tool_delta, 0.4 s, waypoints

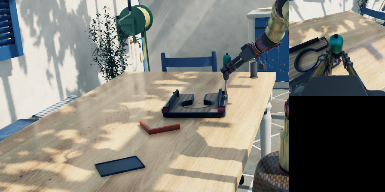R 363 445 1976, -59 59 54, 68 2 73, 30. Base. Camera 591, -2 26 96, 100 8 0

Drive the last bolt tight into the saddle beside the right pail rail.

R480514486508523511470 B500500500
